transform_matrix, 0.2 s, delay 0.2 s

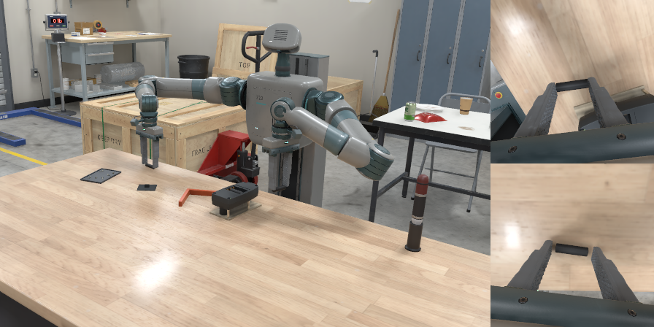R 409 -422 22, 0 0 -100, -13 -99 0, 64. L 482 270 115, 1 1 -100, 97 -26 0, 51. Camera 1917 1129 730, -78 -54 -31, -58 81 3
right matrix: 0.992 -0.128 -0.002 0.409 -0.128 -0.992 -0.003 -0.422 -0.001 0.003 -1.000 0.022; gripper: 0.064
left matrix: 0.258 0.966 0.007 0.482 0.966 -0.258 0.012 0.270 0.013 0.004 -1.000 0.115; gripper: 0.051

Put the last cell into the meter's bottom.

right matrix: 0.992 -0.128 -0.001 0.409 -0.128 -0.992 -0.003 -0.422 -0.001 0.003 -1.000 0.022
left matrix: 0.575 0.818 0.010 0.492 0.818 -0.575 0.011 0.235 0.014 0.002 -1.000 0.121; gripper: 0.044
